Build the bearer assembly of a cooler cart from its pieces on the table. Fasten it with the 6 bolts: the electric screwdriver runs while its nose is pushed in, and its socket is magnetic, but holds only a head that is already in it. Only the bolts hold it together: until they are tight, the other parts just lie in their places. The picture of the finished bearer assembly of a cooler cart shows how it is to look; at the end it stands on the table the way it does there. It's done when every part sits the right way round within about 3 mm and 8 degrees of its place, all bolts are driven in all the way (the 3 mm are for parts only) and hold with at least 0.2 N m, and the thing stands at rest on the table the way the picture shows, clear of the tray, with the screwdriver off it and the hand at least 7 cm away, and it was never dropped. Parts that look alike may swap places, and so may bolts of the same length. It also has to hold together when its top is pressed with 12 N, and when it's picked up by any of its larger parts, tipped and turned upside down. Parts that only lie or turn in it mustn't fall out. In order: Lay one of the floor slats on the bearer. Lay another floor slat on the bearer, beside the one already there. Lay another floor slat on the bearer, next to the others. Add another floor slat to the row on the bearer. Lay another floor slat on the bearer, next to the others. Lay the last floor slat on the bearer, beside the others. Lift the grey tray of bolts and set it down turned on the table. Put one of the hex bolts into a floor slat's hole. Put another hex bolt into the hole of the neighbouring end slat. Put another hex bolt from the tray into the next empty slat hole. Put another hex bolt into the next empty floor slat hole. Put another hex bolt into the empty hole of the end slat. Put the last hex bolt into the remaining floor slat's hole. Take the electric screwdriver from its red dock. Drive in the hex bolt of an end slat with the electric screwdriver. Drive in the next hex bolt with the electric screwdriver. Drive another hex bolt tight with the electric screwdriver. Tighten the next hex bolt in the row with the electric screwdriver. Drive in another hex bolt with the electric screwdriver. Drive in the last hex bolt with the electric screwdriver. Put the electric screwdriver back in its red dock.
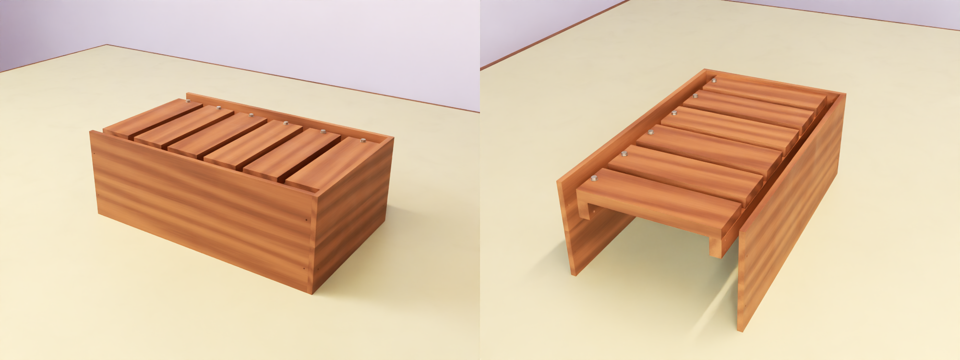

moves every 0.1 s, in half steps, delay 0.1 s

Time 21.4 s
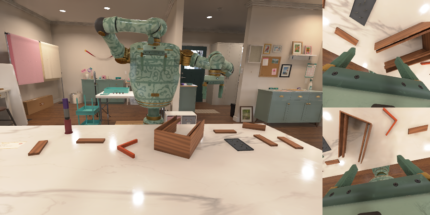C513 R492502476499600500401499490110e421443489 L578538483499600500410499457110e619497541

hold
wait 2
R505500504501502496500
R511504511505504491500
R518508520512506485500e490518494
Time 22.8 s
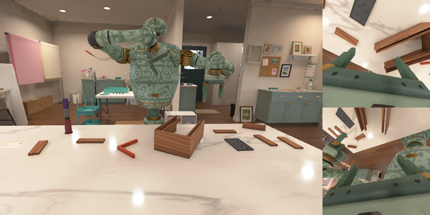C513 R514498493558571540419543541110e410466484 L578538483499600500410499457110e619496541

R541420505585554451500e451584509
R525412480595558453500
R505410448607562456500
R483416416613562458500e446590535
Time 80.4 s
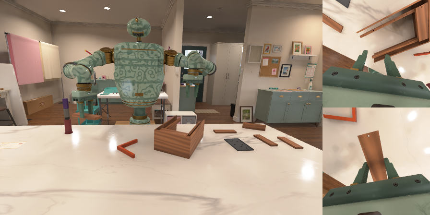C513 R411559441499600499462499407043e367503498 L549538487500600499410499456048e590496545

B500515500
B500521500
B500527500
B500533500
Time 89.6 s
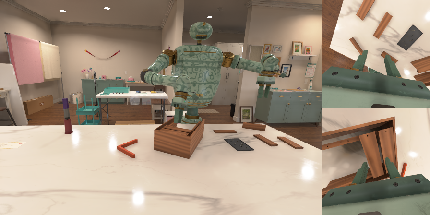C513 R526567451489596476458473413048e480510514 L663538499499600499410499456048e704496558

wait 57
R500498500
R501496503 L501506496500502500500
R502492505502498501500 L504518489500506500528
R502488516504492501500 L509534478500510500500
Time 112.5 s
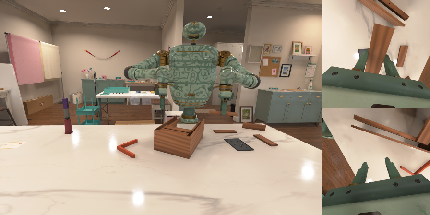C513 R504560500500600499506499400048e447506543 L592558472499600501518499598043e651515512

B507475478
B511461465
B514452456
B514449453
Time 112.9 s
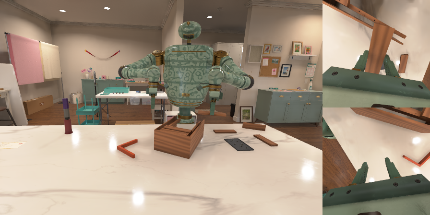C513 R476560504500600499495499400048e428506552 L560558466499600501529499596043e627516502

B513452457
B511460464
B508473475
B504487488
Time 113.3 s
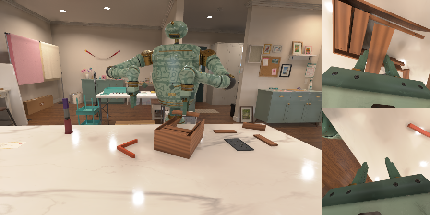C513 R454560511500600499486499401048e407506565 L534558465499600501537499593043e600515493

hold
hold
hold
hold
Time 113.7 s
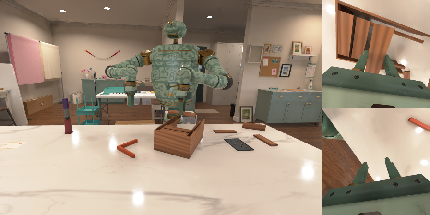C513 R454560511499600499486499401048e406506565 L534558465498600501538499593043e599516493

hold
hold
hold
hold
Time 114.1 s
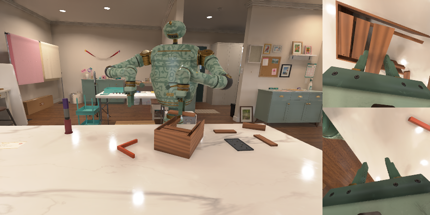C513 R453560511499600499486499401048e406506565 L534558465499600501538499593043e599516493

hold
hold
hold
hold
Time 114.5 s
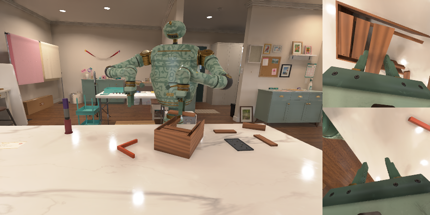C513 R453560511500600499486499401048e406506565 L534558465499600501538499593043e599516493

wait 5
L500506500
L500514500
L501528503
L501540503
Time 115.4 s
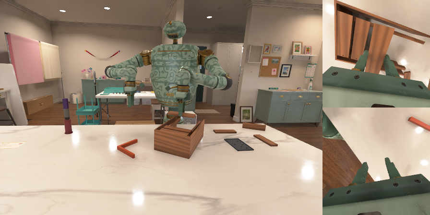C513 R453560511500600499486499401048e406506565 L534562465499600502538499593043e598517494

L501548503
L502550501498500499500
L502544501
L500534500
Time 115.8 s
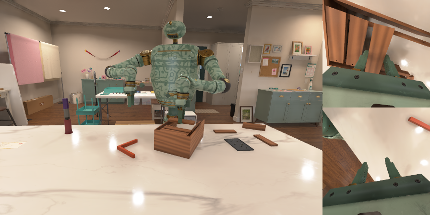C513 R453560511500600499486499401048e406506565 L534572465499600501538499593043e598523498

L499524497
L500518496
L499512497
L498508499
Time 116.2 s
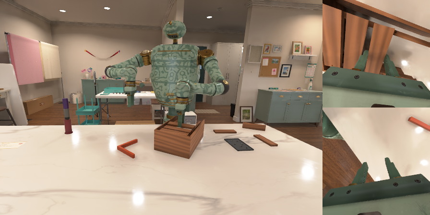C513 R453560511500600499486499401048e406506565 L533577465499600501538499593043e597524499

L500504500
hold
hold
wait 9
L500500500500502500514
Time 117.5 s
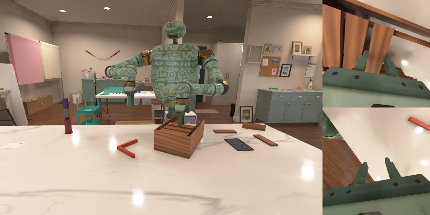C513 R453560511500600499486499401048e406506565 L534577465499600501537499593043e596525499

L500500500500502500505
hold
hold
L499498502497500503500
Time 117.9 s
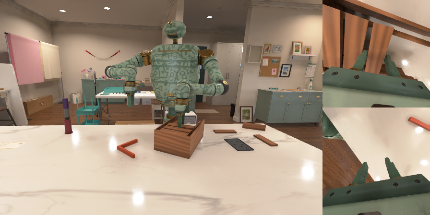C513 R453560511500600499486499401048e406506565 L534577464499600501538499592048e596525499

L499494502490500505500
L502492501480500507500
L502490501472500511500
L502490501472502513500
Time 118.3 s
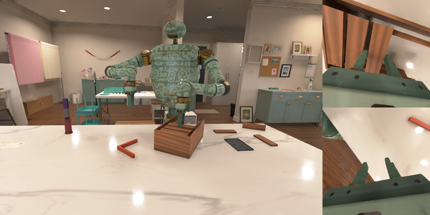C513 R453560511500600499486499401048e406506565 L534576465494599488538514592048e601526501

L499490497479506509500
L498494495487510506500
L498500493495510502500
L498504493497506501500
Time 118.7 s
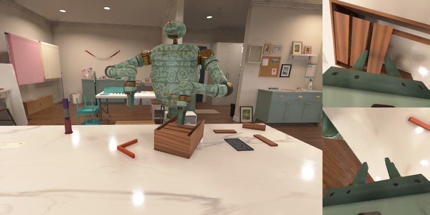C513 R453560511500600499486499401048e406506565 L533575464488597478542525587048e605527503

L498504495
hold
L498502499
hold
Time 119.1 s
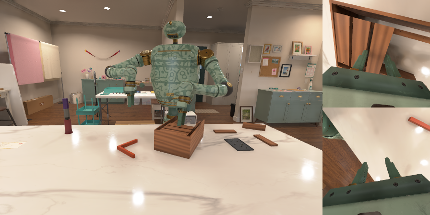C513 R453560511500600499486499401048e406506565 L533576463488597477543526587048e605528504

L502498501
L503486503e500500500
L501468503
L501458503
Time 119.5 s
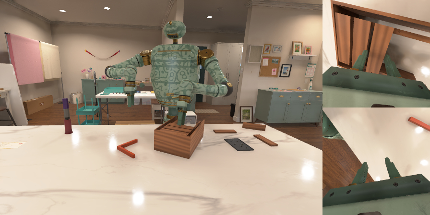C513 R453560511500600499486499401048e406506565 L533573463488597477543526587048e605527503

L502460501
L499474502
hold
hold
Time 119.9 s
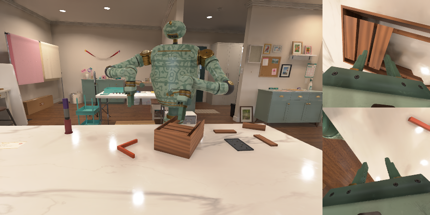C513 R453560511500600499486499401048e406506565 L533567463488597477543526587048e606525501

L500498500
hold
hold
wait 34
L504496501
